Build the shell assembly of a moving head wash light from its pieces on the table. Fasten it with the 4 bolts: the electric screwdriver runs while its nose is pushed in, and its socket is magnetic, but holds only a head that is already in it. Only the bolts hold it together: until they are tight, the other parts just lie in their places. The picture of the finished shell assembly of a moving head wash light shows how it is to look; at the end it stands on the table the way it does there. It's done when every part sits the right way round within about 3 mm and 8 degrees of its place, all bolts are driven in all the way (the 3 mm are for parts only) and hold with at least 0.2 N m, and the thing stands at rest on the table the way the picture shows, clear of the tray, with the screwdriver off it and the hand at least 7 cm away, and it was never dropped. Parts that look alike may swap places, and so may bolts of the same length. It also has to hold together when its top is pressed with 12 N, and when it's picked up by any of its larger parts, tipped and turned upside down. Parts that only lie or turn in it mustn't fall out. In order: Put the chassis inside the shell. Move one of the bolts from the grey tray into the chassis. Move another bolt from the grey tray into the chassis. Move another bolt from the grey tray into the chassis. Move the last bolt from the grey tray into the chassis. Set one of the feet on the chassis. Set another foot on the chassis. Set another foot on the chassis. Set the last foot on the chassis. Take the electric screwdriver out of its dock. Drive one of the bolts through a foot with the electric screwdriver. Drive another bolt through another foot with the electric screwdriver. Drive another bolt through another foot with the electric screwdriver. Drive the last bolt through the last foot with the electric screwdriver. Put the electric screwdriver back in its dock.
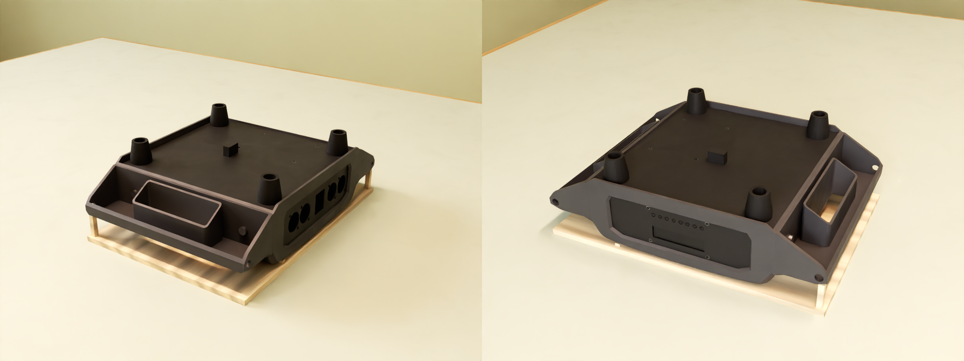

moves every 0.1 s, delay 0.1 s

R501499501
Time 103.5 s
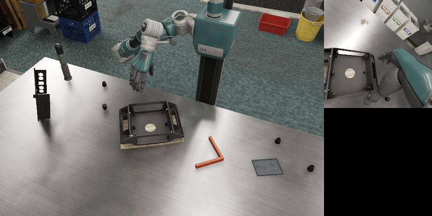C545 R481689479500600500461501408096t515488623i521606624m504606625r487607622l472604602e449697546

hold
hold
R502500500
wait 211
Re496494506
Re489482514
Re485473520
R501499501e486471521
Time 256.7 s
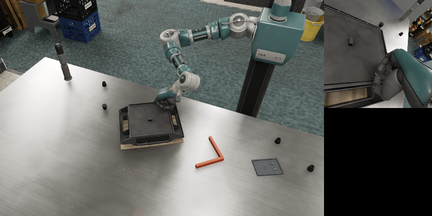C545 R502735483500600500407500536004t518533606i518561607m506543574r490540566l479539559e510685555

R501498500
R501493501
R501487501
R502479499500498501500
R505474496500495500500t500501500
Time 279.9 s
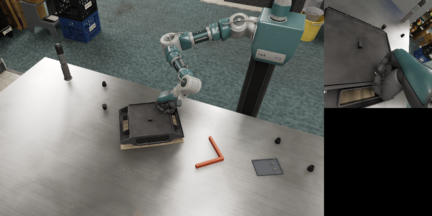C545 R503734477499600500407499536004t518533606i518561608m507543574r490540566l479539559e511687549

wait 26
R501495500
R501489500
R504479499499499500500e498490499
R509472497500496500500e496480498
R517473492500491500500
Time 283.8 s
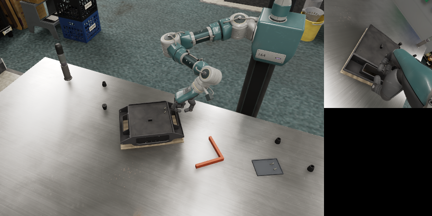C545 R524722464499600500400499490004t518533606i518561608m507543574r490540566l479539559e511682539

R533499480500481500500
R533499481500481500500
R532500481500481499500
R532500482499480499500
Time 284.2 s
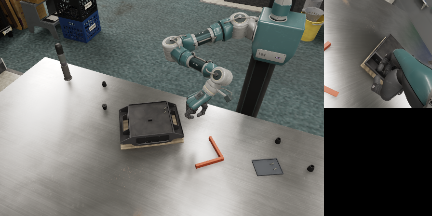C545 R537722455499600500407499463004t518533606i518561608m507543574r490540566l479539559e513682532

R532500483499480500500
R533499482500481500500e505499485
R532498480500481500500
R531498480500481500500
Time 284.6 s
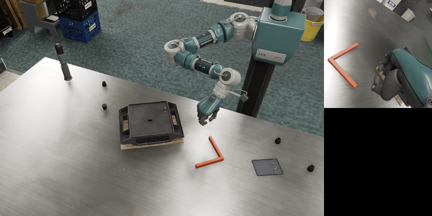C545 R551722448500600500421500438004t518533606i518561608m507543574r490540566l479539559e516683525

R531500481500480500500
R531500482500480499500
R531500483499481499500
R531500483499481500500e507499485
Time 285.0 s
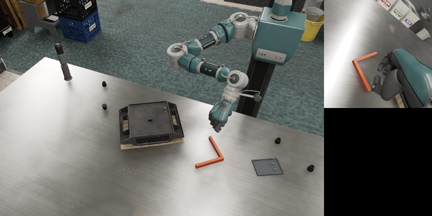C545 R563722439500600500442500419004t518533606i518561608m507543574r490540566l479539559e519684518

R533500482499481500500
R532501482500481500500
R532501482500481500500
R531501481500480500500
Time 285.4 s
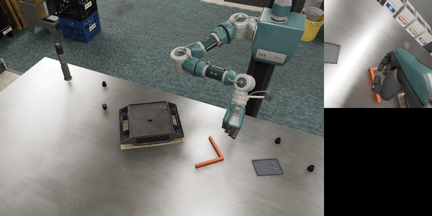C545 R576722432500600500466500406004t518533606i518561608m507543574r490540566l479539559e523684511

R531501481499480499500
R531500481499481499500e512498484
R532498481500481499500
R533498482500481500500
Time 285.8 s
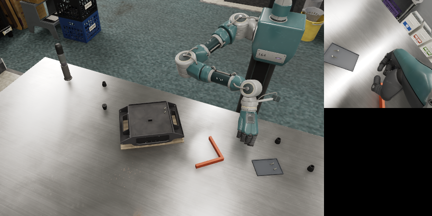C545 R589723424501600500494500400004t518533606i518561608m507543574r490540566l479539559e528684504

R533500483500481500500
R532502482499481500500
R531505481499481500500
R530513481500481499500
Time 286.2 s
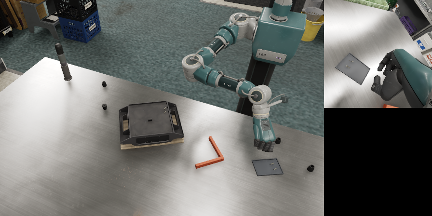C545 R603723416500600501522501402004t518533606i518561608m507543574r490540566l479539559e536683496

R529519482500482499500
R524527485500485500500
R519533489499489500500e517513491
R512535494499493500500
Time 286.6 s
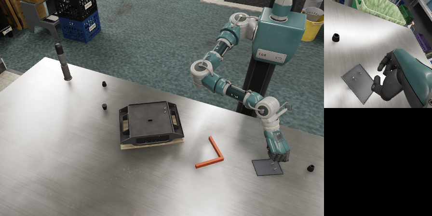C545 R614730409500600501546501411004t518533606i518561608m507543574r490540566l479539559e545687489

R507532497499496500500
R504525500
R502517501500499500500
R501509501
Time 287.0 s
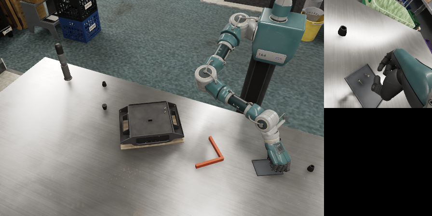C545 R617744407500600501553500415004t518533606i518561608m507543574r490540566l479539559e549692489

hold
hold
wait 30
R502500501
R504503502
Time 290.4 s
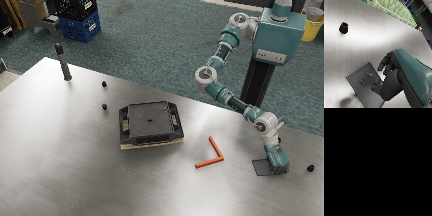C545 R617746407501600501553500415004t518533606i518561608m507543574r490540566l479539559e549694489

R507506504499501500500
R508510504
R507512504
R504512503
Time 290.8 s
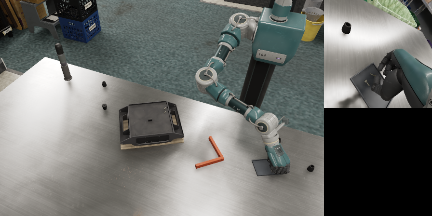C545 R620749408501600500552500415004t518533606i518561608m507543574r490540566l479539559e550695489

R502509502
R501506502
hold
hold
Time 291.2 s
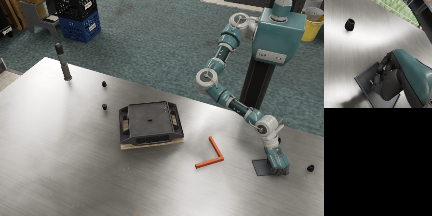C545 R620753409501600500552500415004t518533606i518561607m507543574r490540566l479539559e551698490

R501500501
Rt500504500i500495500
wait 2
Ri501495500
hold
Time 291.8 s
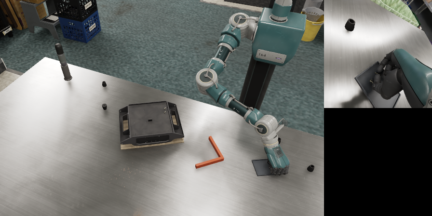C545 R620752409501600500552499415000t518537606i519556608m507543574r490540566l479539559e551698490

Rt500501501i501495500
Rt500502501i500497500
Rt500504500
Rt500500499
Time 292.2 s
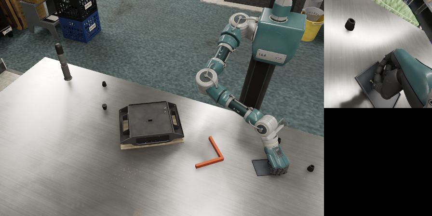C545 R620753409501600500552500415000t518538607i519552608m507543574r490540566l479539559e551698490

Rt500502498i500497498m500500499r500500499
Rt500503498i501495497m500500497r500500497l500500497
hold
Rm500500497r500500497
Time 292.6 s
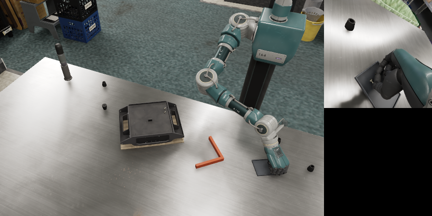C545 R620753409501600500552500415000t517538606i519551608m507543573r490540565l479539558e551698490

Rm500500497r500500497l500500498
Rm500500497l500501498
Rm500500497r500500497l500501498
Rm500500497r500501497l500501498
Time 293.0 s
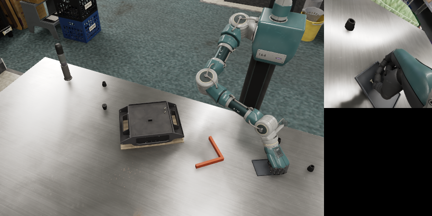C545 R620753409501600500552500415000t517538606i519551608m507544569r490540561l479540555e551698490

Rm500500497l500501498
R501499500
R501497500m500501498r500501499
R502496501
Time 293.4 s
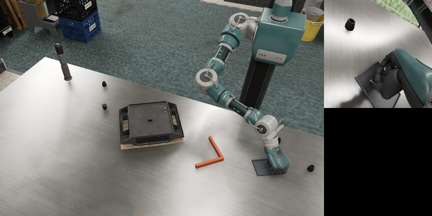C545 R620753409501600500552500415000t517538606i519551608m507544565r490541558l479541553e551698490

R502495501r500501499
R501496501
R501497501
hold
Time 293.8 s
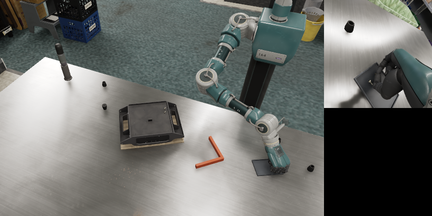C545 R620751409501600500552500415000t517538606i519551608m507545564r490542557l479541552e550697490

hold
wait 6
R501499501
R501496501
R502491500
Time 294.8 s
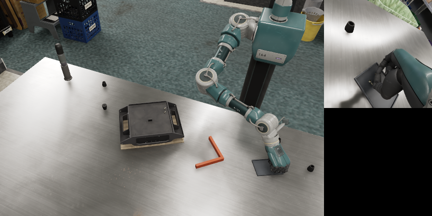C545 R620750409501600500552500415000t517538606i519551608m507545564r490542557l479541552e550697490

R502485500
R502478501i501495497e497487497
R498467502
R492460504500499500500
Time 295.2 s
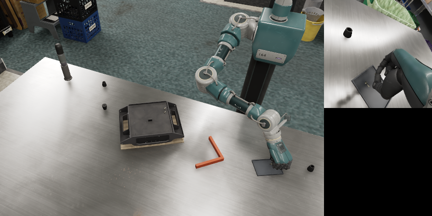C545 R621743409501600500552500415000t517538606i519551608m507545564r490542557l479541552e549694489

R483458508500497500500
R473460512500496500500
R464467516500494500500
R458476520501493500500
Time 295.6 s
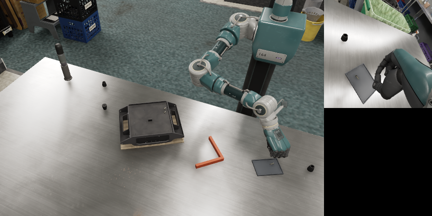C545 R612726413501600499556499417000t517538606i519551608m507545564r490542557l479541552e542686491

R454487523501493500500e467492530
R451494524500493500500
R451500526500492501500
R452501526501492500500
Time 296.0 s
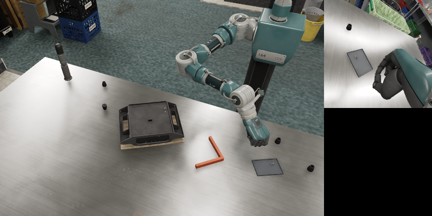C545 R592721422501600499564499423000t517538606i519551608m507545564r490542557l479541552e528683504

R453500524501492500500
R454499523501493500500e482496533
R455498524501493501500
R454499526500492501500
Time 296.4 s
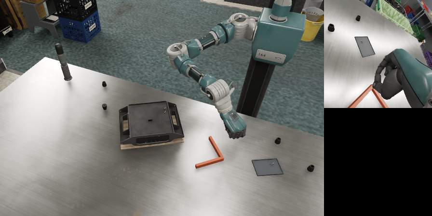C545 R571721432501600500572499431000t517538606i519551608m507545564r490542557l479541552e518682519

R453500527500492500500
R452500526501493500500
R452500525501493500500
R451501524500492501500e493495524
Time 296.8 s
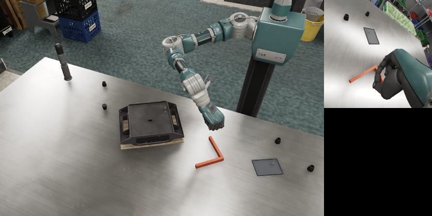C545 R551721442501600500579500439000t517538606i519551608m507545564r490542557l479541552e513681532

R451501523500492501500i501495496
R452501522501493501500
R452502522501493500500
R451503523501492500500
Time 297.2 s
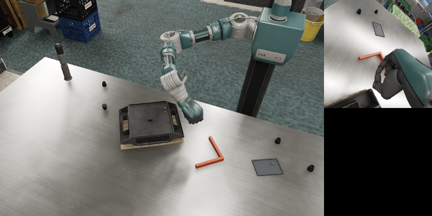C545 R530722452500600500585500448000t517538606i519551608m507545564r490542557l479541552e510680541

R451501525500492501500t500503499
R452500525500493501500e498494505
R456500524500493501500
R462502520501494501500
